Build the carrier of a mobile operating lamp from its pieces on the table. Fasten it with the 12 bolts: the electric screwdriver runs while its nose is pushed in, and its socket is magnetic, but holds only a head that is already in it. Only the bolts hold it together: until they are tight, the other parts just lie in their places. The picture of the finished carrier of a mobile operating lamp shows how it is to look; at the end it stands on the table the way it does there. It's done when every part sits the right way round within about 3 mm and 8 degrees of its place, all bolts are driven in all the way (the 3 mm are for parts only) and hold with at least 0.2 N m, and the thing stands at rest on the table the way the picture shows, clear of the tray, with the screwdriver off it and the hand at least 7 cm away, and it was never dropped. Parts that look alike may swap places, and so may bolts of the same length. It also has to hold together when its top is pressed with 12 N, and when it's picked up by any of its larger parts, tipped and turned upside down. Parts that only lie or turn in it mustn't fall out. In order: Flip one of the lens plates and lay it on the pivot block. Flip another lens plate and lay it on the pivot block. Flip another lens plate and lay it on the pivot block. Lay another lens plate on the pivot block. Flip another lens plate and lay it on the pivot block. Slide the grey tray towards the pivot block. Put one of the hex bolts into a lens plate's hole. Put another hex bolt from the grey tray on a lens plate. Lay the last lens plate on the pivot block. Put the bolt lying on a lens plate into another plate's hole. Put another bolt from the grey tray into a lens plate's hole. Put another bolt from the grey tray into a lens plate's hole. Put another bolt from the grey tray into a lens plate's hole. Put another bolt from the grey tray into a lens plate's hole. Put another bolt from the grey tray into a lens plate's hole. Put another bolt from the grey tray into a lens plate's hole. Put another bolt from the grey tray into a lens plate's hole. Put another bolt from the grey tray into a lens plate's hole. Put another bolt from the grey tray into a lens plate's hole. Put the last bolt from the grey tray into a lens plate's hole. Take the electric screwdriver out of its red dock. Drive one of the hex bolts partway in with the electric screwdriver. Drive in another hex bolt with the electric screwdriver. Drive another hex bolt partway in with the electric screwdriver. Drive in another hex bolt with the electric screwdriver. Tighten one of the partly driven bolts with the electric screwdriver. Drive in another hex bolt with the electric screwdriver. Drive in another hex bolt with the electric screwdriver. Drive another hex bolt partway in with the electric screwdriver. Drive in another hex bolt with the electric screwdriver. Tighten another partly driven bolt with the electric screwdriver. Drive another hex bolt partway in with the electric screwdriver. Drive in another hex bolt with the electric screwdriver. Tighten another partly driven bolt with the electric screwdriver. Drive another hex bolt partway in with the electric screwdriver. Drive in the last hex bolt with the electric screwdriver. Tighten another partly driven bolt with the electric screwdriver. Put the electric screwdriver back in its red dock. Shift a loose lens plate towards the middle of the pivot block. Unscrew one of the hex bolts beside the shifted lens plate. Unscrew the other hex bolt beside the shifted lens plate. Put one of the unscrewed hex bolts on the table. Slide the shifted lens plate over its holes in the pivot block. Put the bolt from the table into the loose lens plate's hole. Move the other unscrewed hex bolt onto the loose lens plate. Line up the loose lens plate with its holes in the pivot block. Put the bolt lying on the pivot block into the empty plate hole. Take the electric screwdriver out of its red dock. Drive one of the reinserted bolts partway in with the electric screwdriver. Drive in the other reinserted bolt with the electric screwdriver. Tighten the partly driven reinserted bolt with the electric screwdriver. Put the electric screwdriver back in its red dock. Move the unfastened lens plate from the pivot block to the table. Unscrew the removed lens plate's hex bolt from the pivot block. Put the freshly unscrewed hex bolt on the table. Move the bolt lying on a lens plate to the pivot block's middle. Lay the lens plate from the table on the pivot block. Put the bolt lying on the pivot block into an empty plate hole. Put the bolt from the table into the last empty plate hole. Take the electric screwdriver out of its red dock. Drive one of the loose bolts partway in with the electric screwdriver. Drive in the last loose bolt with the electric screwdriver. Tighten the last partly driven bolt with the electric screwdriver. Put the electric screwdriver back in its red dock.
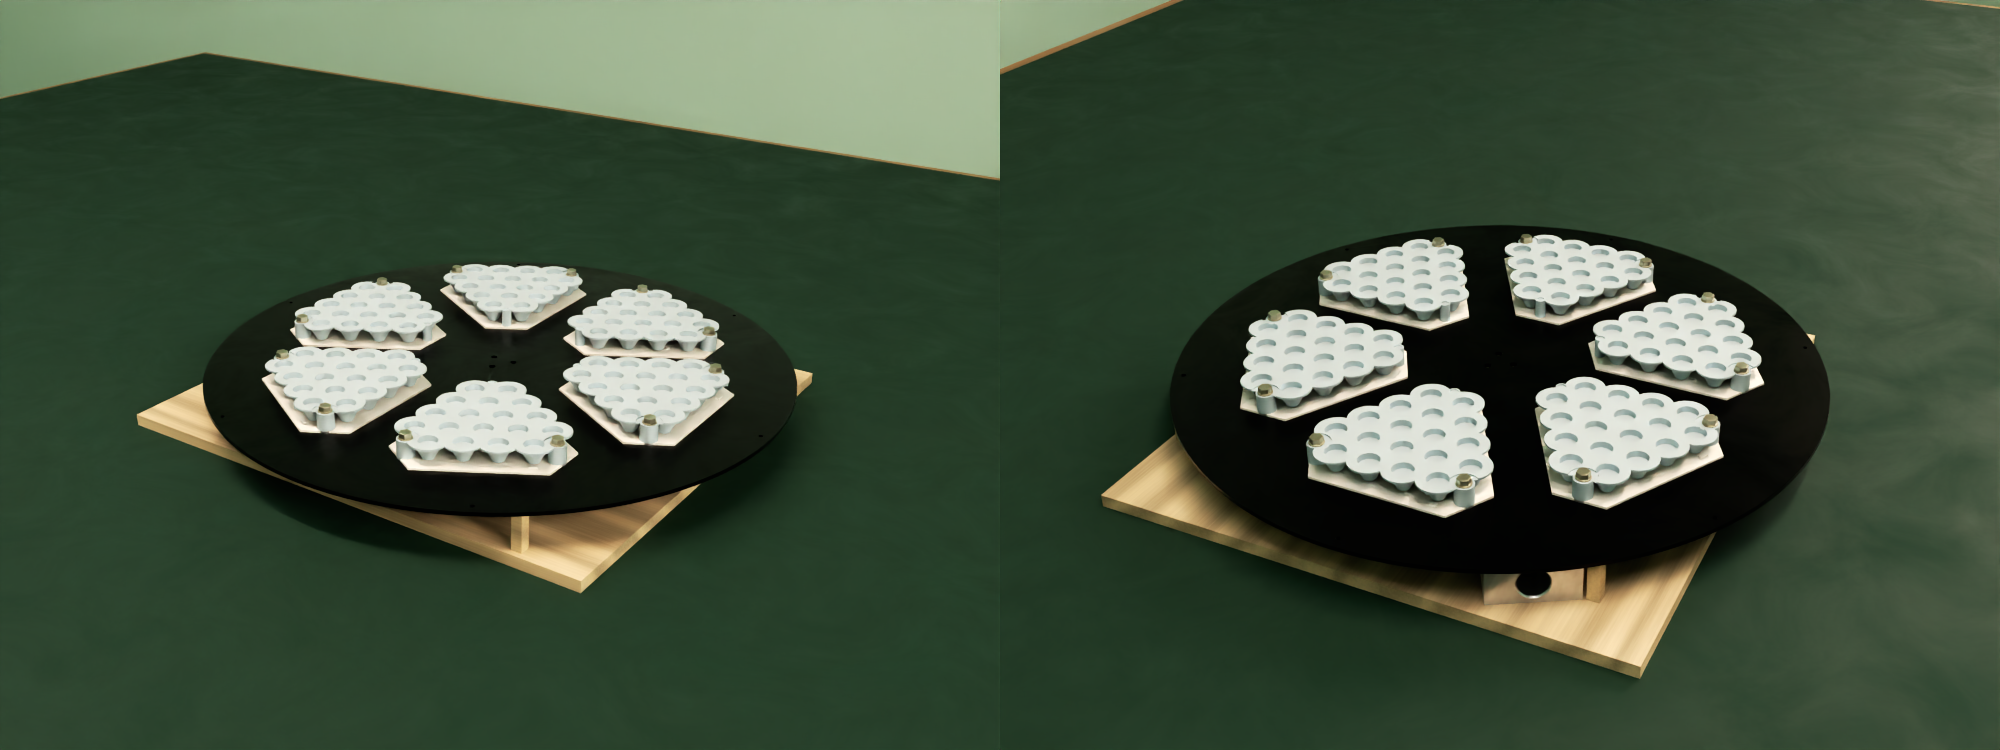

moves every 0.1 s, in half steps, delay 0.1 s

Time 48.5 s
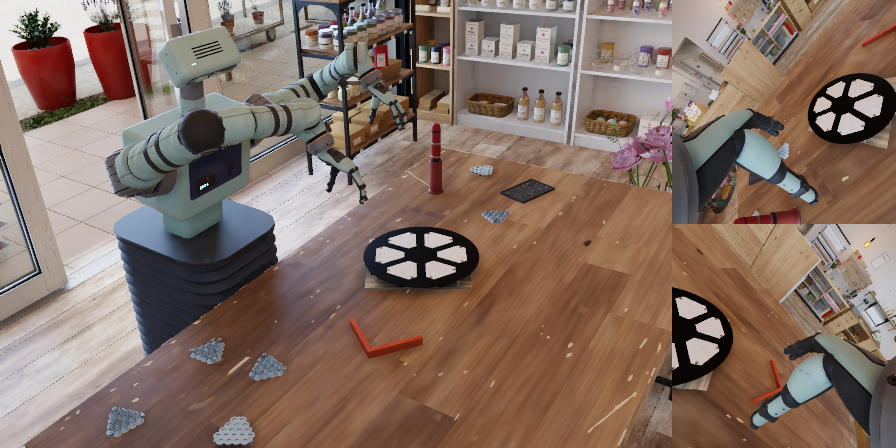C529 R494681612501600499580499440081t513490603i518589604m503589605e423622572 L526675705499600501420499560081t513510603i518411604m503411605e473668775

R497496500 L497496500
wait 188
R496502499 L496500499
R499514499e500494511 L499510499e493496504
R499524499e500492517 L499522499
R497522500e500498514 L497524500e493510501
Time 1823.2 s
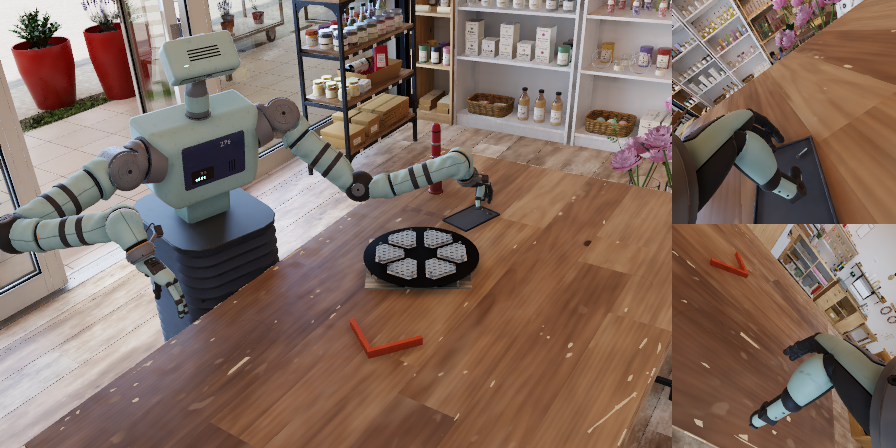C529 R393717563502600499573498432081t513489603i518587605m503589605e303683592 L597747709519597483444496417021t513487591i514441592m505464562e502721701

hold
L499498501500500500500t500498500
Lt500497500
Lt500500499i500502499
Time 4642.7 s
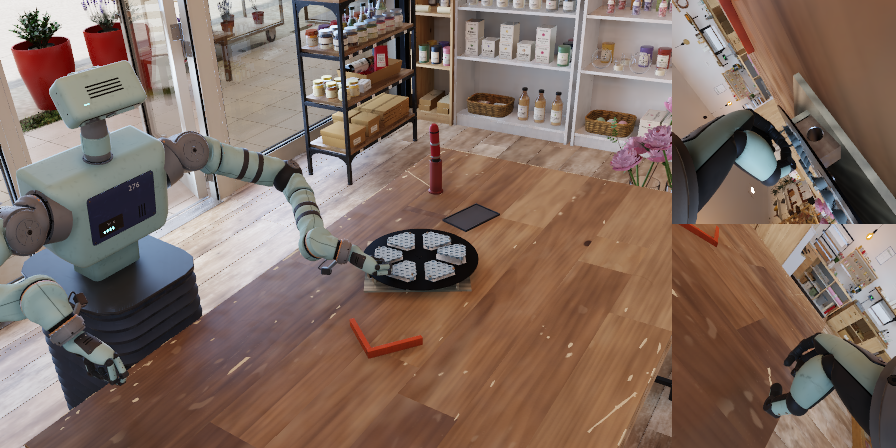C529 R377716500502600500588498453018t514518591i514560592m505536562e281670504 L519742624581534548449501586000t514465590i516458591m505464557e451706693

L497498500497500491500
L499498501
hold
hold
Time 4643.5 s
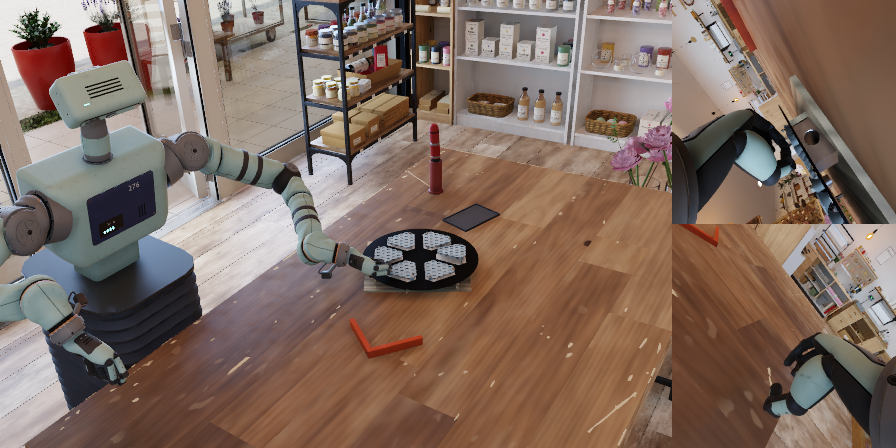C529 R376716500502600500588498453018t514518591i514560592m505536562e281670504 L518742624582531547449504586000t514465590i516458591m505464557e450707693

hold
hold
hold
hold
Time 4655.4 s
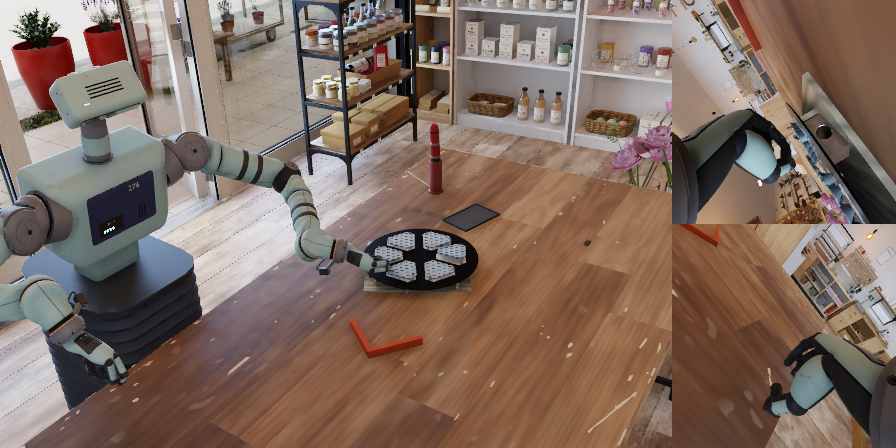C529 R377716500502600500588498453018t514518591i514560592m505536562e281670504 L517737623582531547449504586000t515463591i516457592m505462554e451706694

L480454488t500507499i499494499m500500505
L485464493t500511500i499490500m500500505
L489476497m500500505
Li499494501m500500502
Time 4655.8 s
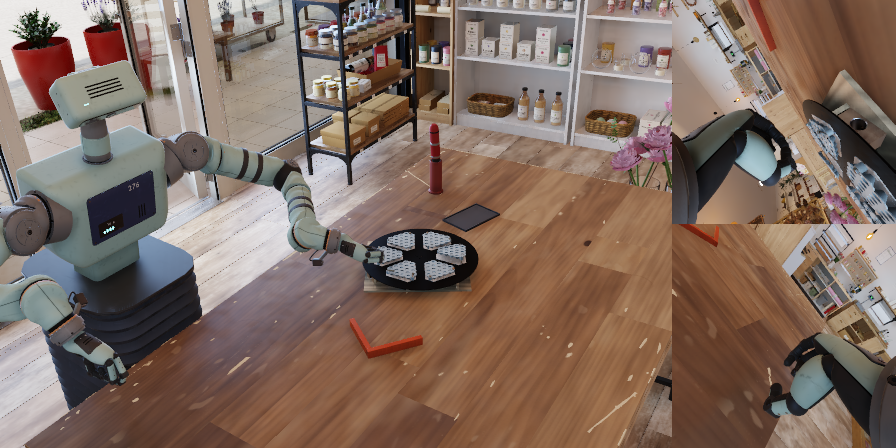C529 R376716500502600500588498453018t514518591i514560592m505536562e281670504 L513729621582531547449504586000t515470590i516451591m505463559e451705694

Lm500500502
hold
hold
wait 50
L496496499499502501500
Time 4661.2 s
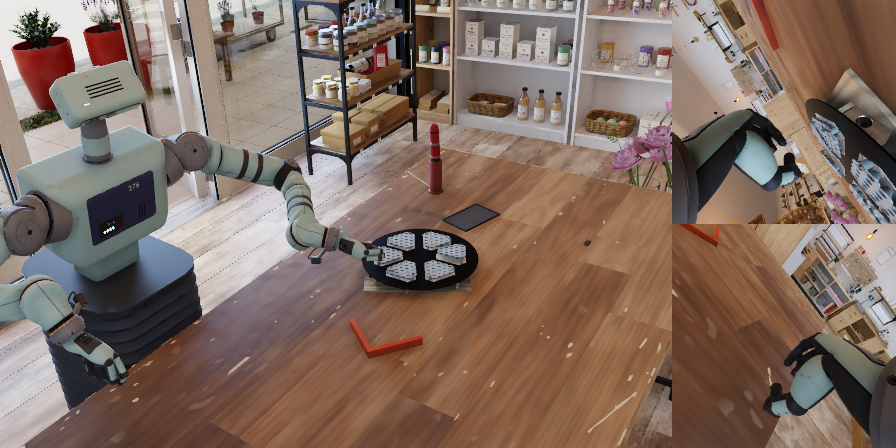C529 R376716500502600500588498453018t514518591i514560592m505536562e281670504 L513728621582531548449504586006t515474591i515447592m505463562e451705694

L493494493497504506500
L489490486494508514500e510484499
L480486477491512523500
L476482470490514530500
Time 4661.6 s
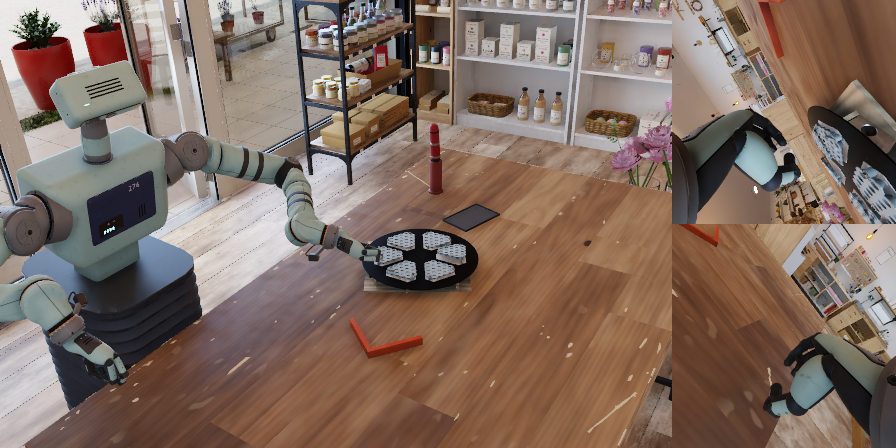C529 R377716500502600500588498453018t514518591i514560592m505536562e281670504 L510727617581542541454502589006t515474591i515447592m505463562e453702695

L475482466488514531500
L476484464488514531500
L475486466487516532500
L473484467487516532500
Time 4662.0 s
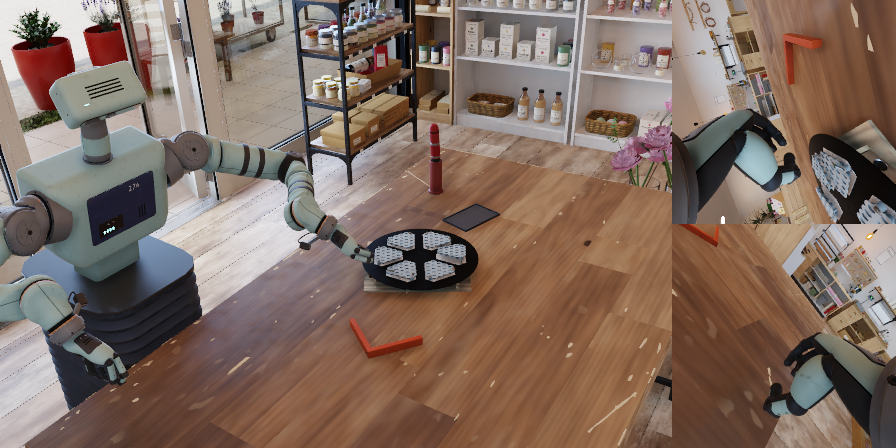C529 R376716499502600500588498453018t514518591i514560592m505536562e281670504 L505725609572563528464500593006t515474591i515447592m505463562e455698694

L475480469490516532500
L476476467493516532500
L476474464494516534500
L476472464494516534500
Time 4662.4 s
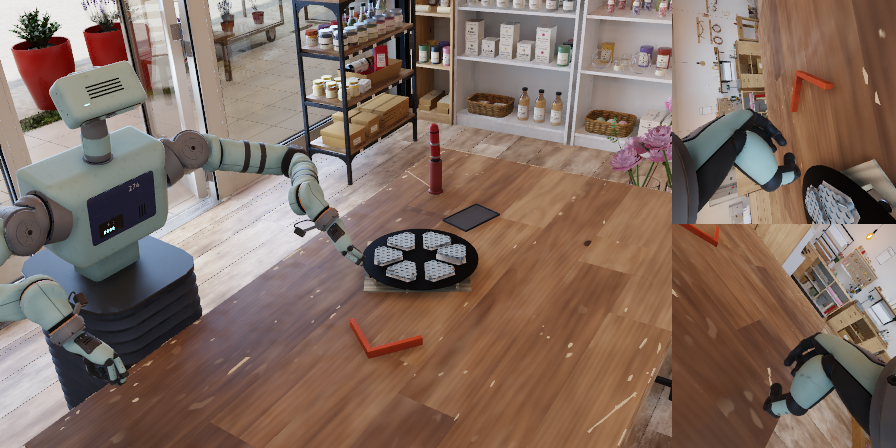C529 R376716500502600500588498453018t514518591i514560592m505536562e281670504 L499721601557581515475499597006t515474591i515447592m505463562e458692691

L475470463495516535500
L476470464495516535500
L478470466494516534500
L478474466497516534500
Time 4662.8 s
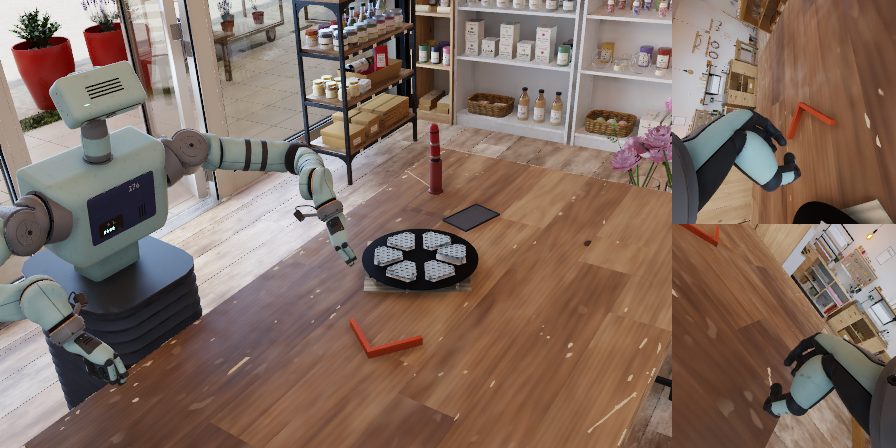C529 R377716500502600500588498453018t514518591i514560592m505536562e281670504 L494716592535594507488497599006t515474591i515447592m505463562e462688685

L476482464500514534500
L476490464500514534500
L479498464501516533500
L479504464502516534500
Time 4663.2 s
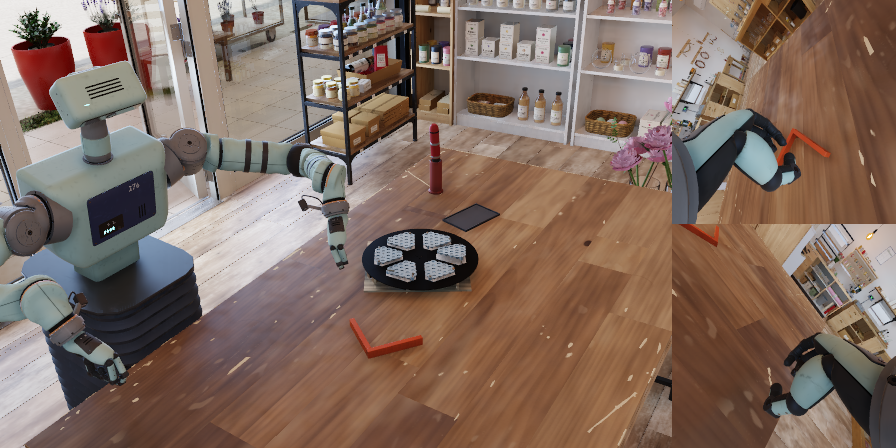C529 R376716500502600500588498453018t514518591i514560592m505536562e281670504 L488715583510599505501495600006t515474591i515447592m505463562e464687674

L479506464502516534500
L476506464504514533500
L475508463505514531500
L479508470503512525500
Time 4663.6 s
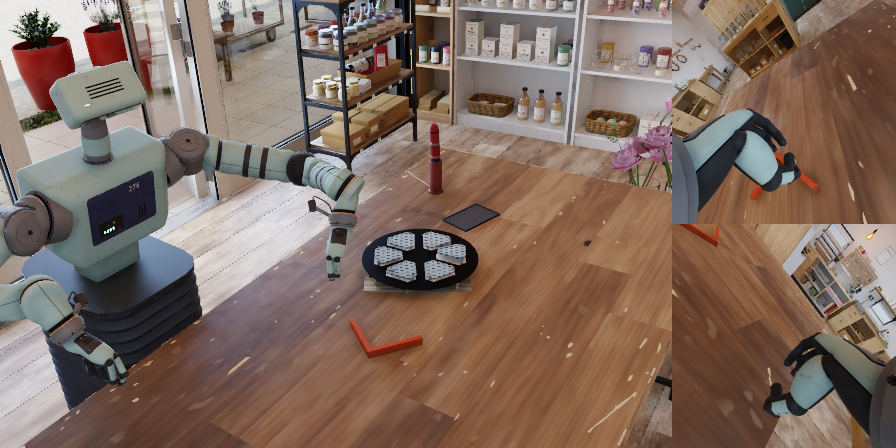C529 R377716500502600500588498453018t514518591i514560592m505536562e281670504 L483717575485599508514494599006t515474591i515447592m505463562e465688661

L483504480501508518500
L489498489500504511500
hold
hold
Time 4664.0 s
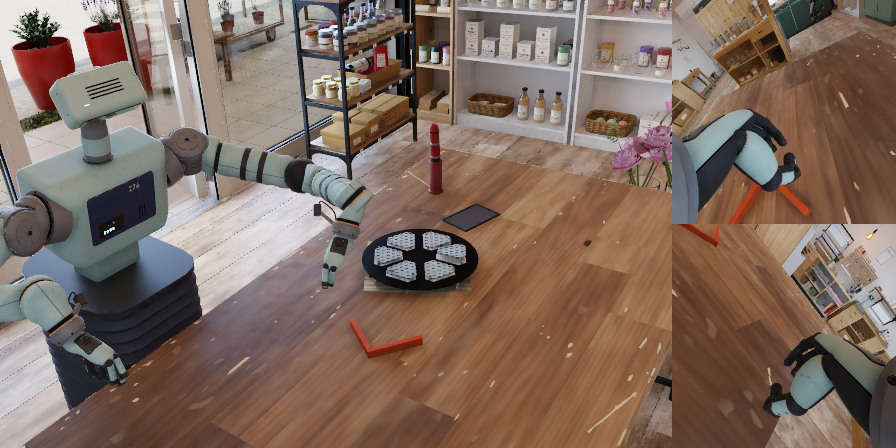C529 R376716499502600500588498453018t514518591i514560592m505536562e281670504 L480718571476597509519495598006t515474591i515447592m505463562e464688656

hold
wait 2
B500502499
B499508497
B498517494
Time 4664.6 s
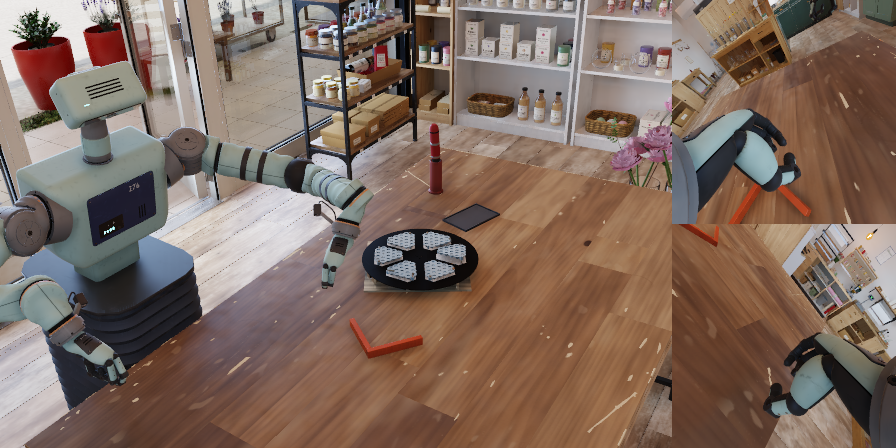C529 R376717500502600500588498453018t514518591i514560592m505536562e281670506 L480718571476597510519495598006t515474591i515447592m505463562e465688657

B496526491
B495535488
L501498507 B495543486
B494550483
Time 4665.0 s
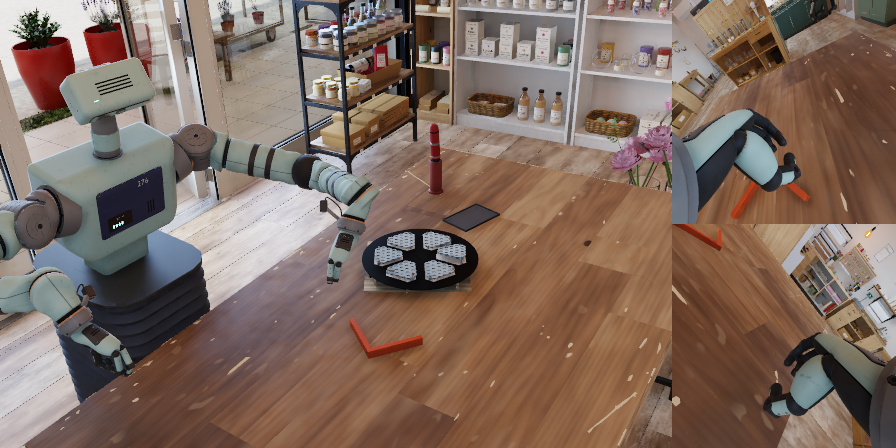C529 R379716510502600500587498450018t514518591i514560592m505536562e285670521 L485718578476597510522495597006t515474591i515447592m505463562e474688665

B493556481
B493560479
B493564478
B492567477
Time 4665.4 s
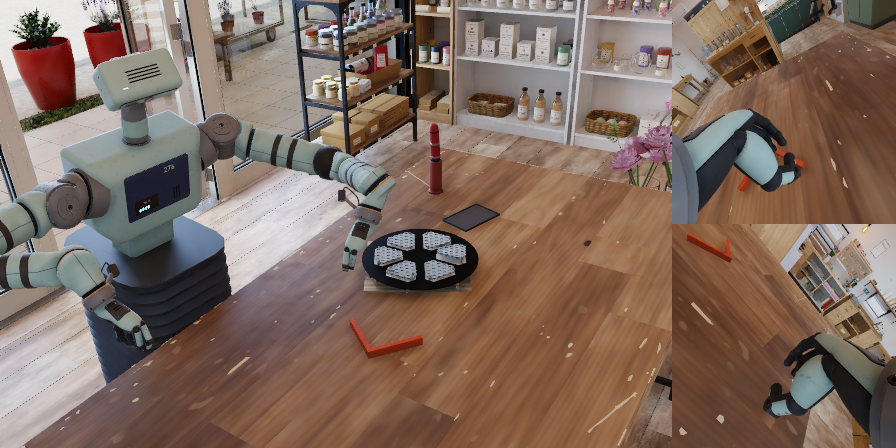C529 R385716529502600500583498445018t514518591i514560592m505536562e292670547 L496718591477597512528495596006t515474591i515447592m505463562e490688679

B492567477
B492566477
B492564478
B493561479
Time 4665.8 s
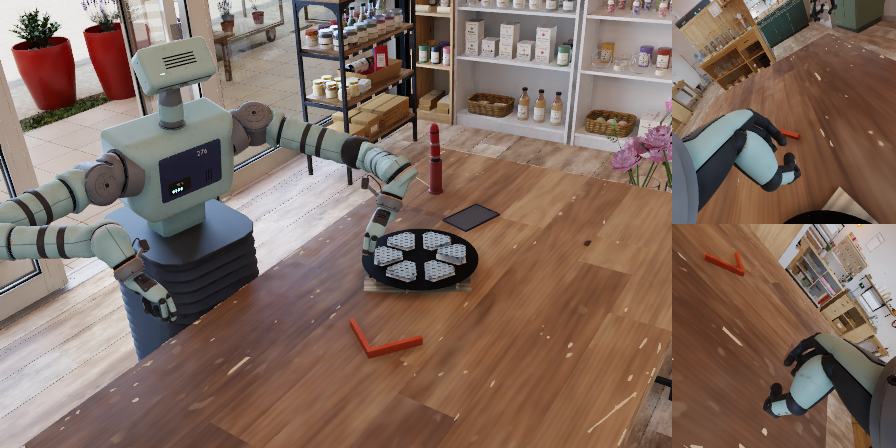C529 R394716552502600500579498439018t514518591i514560592m505536562e302670575 L509718605478597513535495594006t515474591i515447592m505463562e509688693

B493557480
B494550482
B495543485
B496535488
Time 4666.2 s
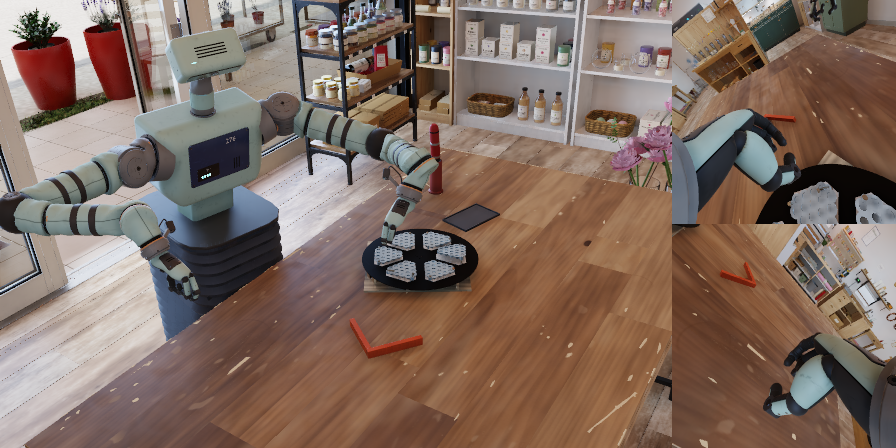C529 R403716570502600499575498434018t514518591i514560592m505536562e311670597 L520718616478597514540496592006t515474591i515447592m505463562e524688703

B496527491
B497518494
B499509497
hold
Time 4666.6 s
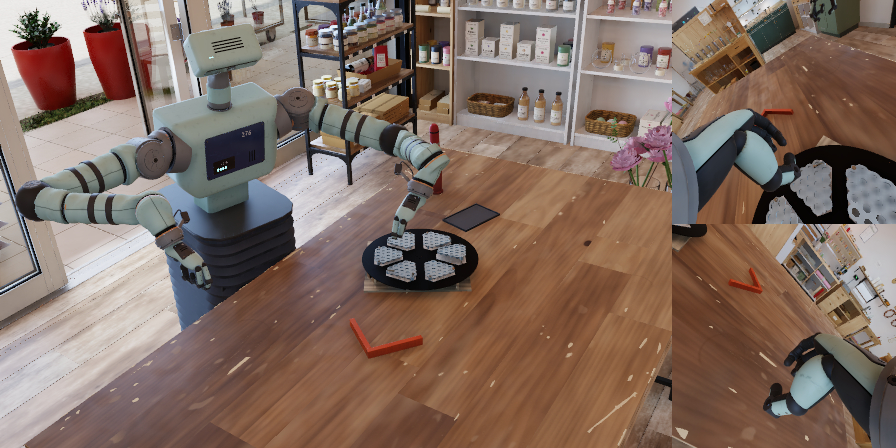C529 R407716577502600499574498433018t514518591i514560592m505536562e315670605 L525718621479597515542495590006t515474591i515447592m505463562e530688706

hold
hold
hold
hold
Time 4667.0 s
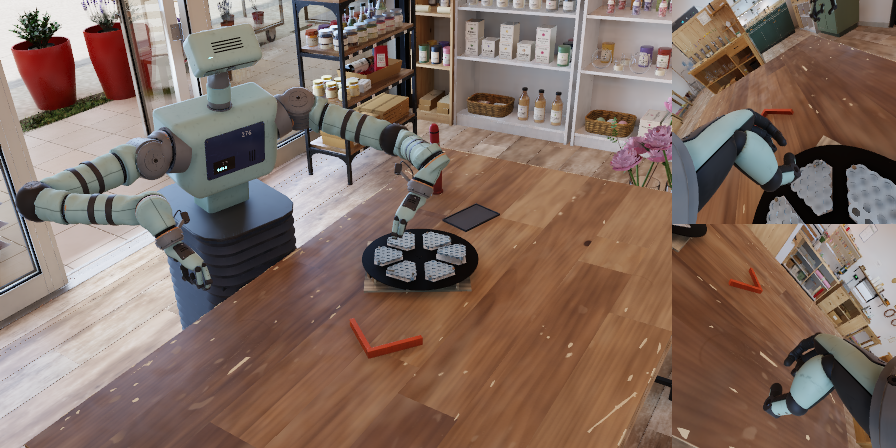C529 R406717576502600500574498433018t514518591i514560592m505536562e315670605 L525718620479597515542495590006t515474591i515447592m505463562e530688706

hold
hold
hold
hold
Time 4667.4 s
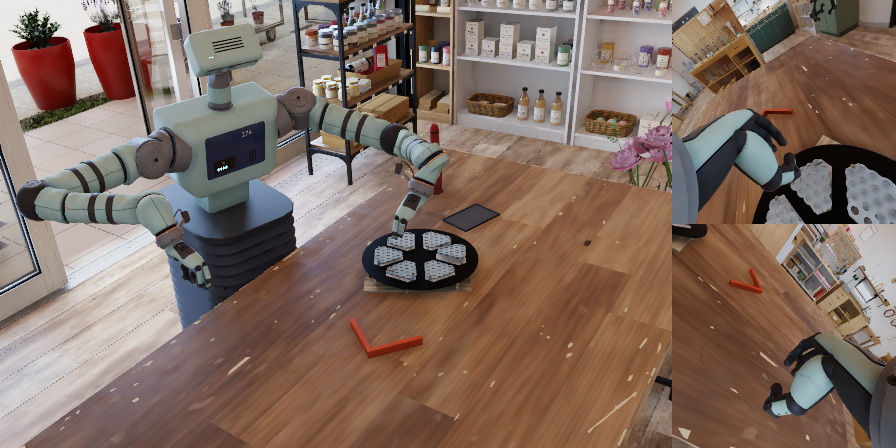C529 R406716577502600500574498433018t514518591i514560592m505536562e315670605 L525718620479597515542495590006t515474591i515447592m505463562e530688706

hold
hold
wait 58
L500500503
L499506501
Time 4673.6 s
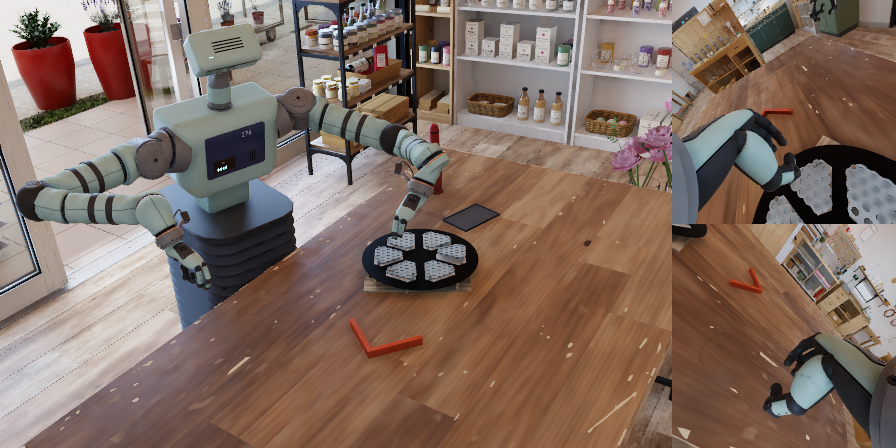C529 R406716576502600500574498433018t514518591i514560592m505536562e315670605 L525718620479597515542495590006t515474591i515447592m505463562e530688706

L499518501
L497534503
L496546501
L496550501
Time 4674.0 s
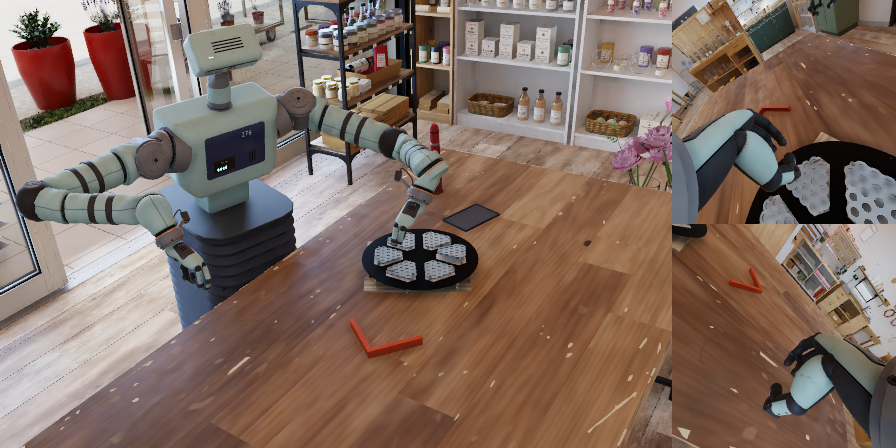C529 R406716577502600500574498433018t514518591i514560592m505536562e315670605 L524726620479597515542495590006t515474591i515447592m505463562e529692706

L494550503
L493548501
L493540501499502499500
L494526500
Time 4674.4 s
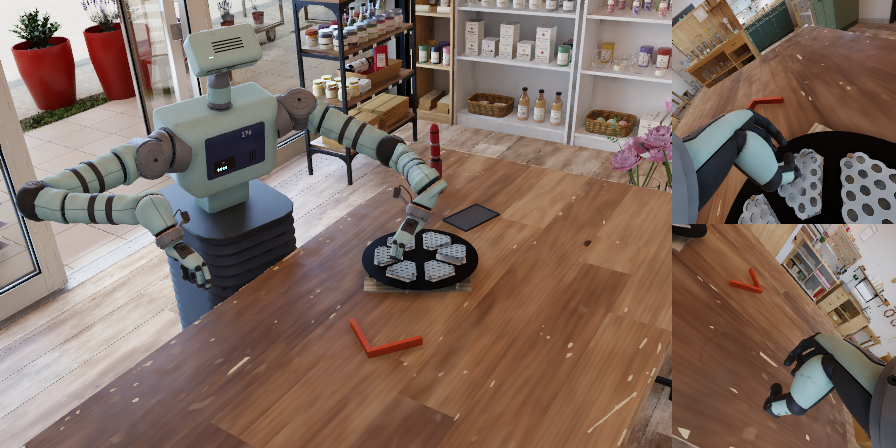C529 R406716577502600500574498433018t514518591i514560592m505536562e315670605 L523737620479597515543495590006t515474591i515447592m505463562e527698706

L497514500
hold
hold
hold
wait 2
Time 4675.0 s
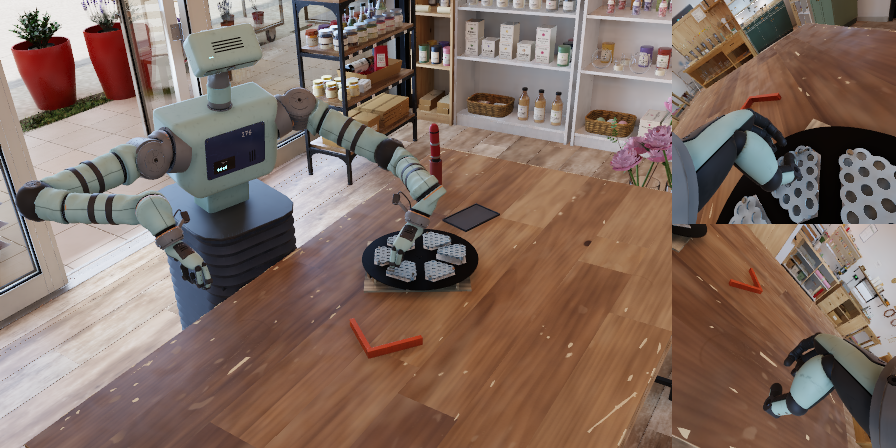C529 R406716576502600500574498433018t514518591i514560592m505536562e315670605 L523739619480597515543495590006t515474591i515447592m505463562e526699706

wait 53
L497498503
L497502503
L497504506
L496504507
L493504507
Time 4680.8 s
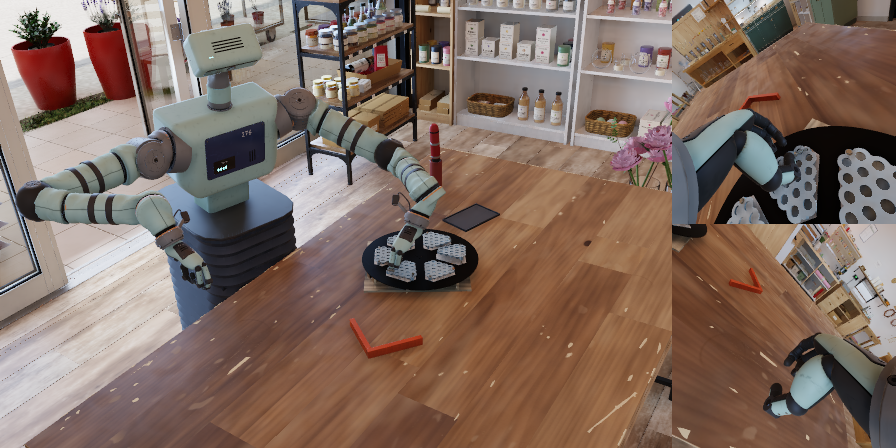C529 R406716576502600500574498433018t514518591i514560592m505536562e315670605 L522740620480597515543495590006t515474591i515447592m505463562e526700707

L491504506
L493504504
L493504504
L494504506
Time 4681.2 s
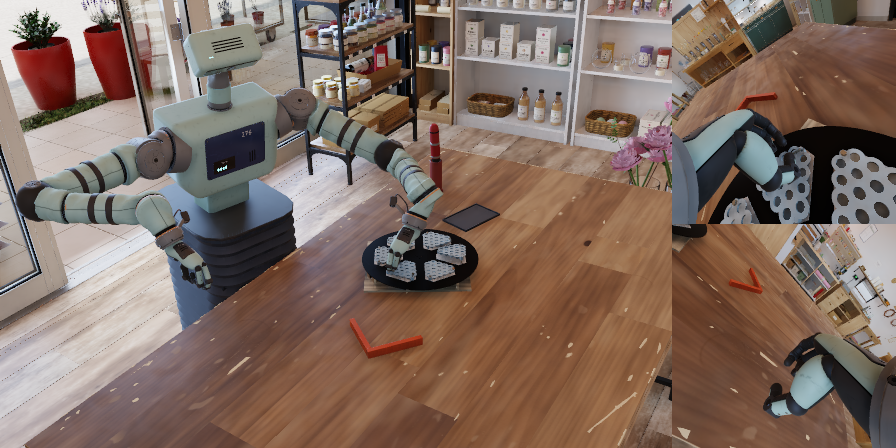C529 R406716577502600500574498433018t514518591i514560592m505536562e315670605 L521742621480597515543495590006t515474591i515447592m505463562e526701708

L496506504
L497506503
L500506503
L501508504
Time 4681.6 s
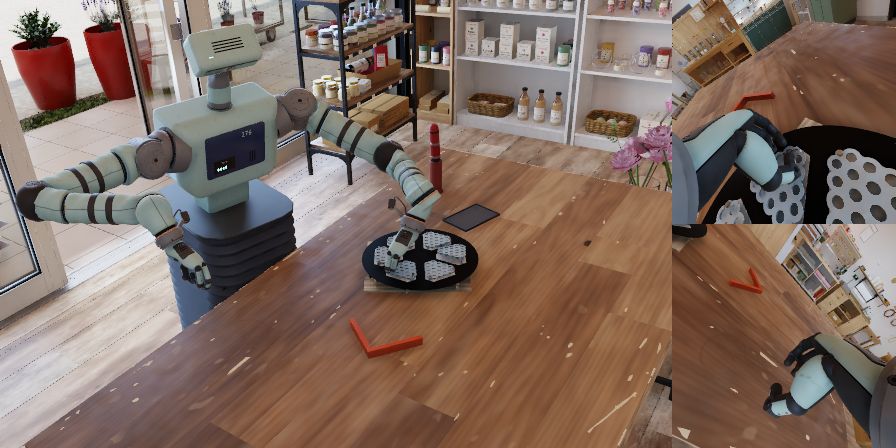C529 R406716577502600500574498433018t514518591i514560592m505536562e315670605 L520744621480597515543495590006t515474591i515447592m505463562e526702708

L500508503
L500506503
L500506503
L500496503
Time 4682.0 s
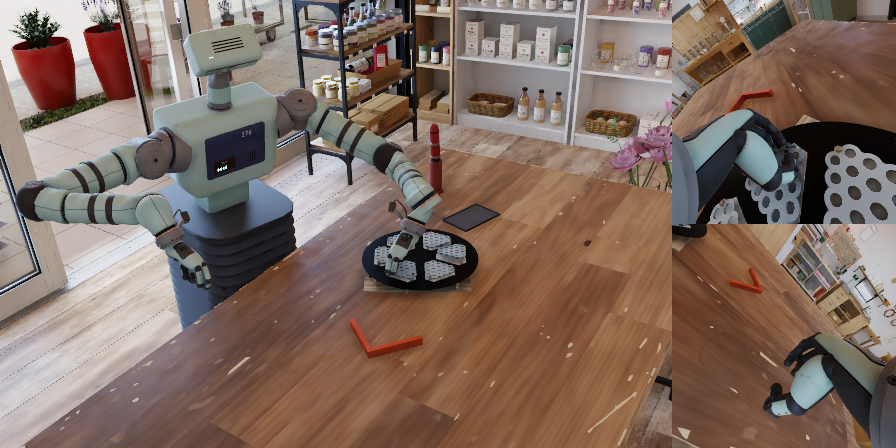C529 R406716577502600500574498433018t514518591i514560592m505536562e315670605 L520745621479597515543496590006t515474590i515447591m505463562e525703708

Lt500499500
hold
hold
hold
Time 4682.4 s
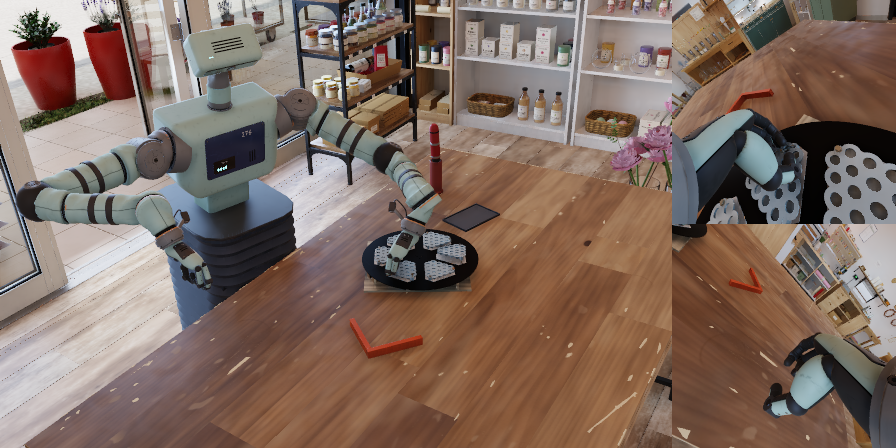C529 R406716576502600500574498433018t514518591i514560592m505536562e315670605 L520745621480597515543495590005t515473590i515447591m505463562e525703708

hold
hold
L500498503
L499500501t499498500i500502500
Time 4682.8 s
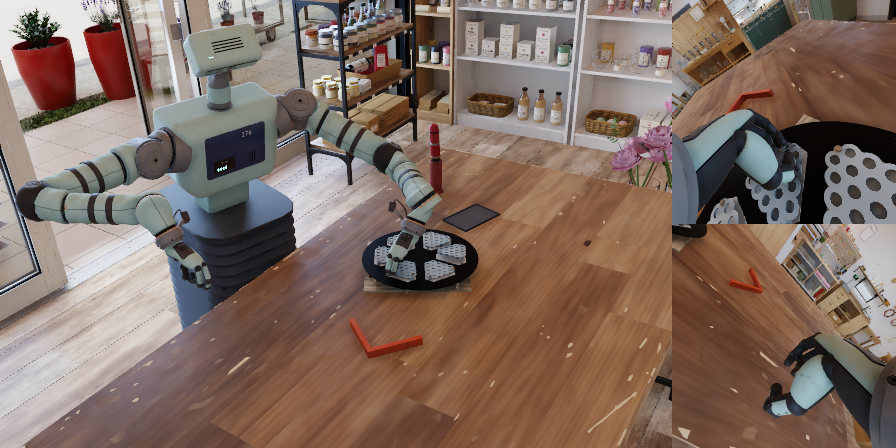C529 R406716576502600500574498433018t514518591i514560592m505536562e315670605 L520745621480597515543495590005t515473590i515447591m505463562e525703708

Lt500499499i500502499
Lt500496498i501504498m500500498
Lt501495498i501505498m500500497
L500498503
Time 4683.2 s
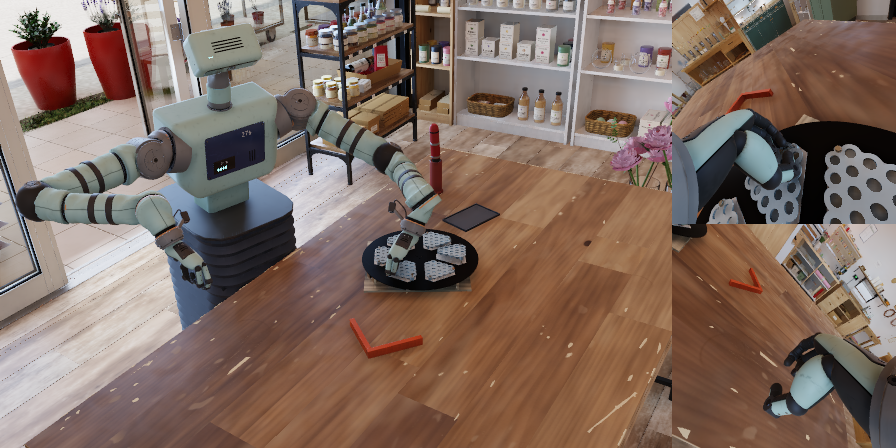C529 R406716576502600500574498433018t514518591i514560592m505536562e315670605 L520746621480597515543495590000t515470589i516451590m505463560e525703708

Lt500497499i500503499m500500497
Lt500497500i500503500m500500497
Lt500497500
Li500502500m500500497
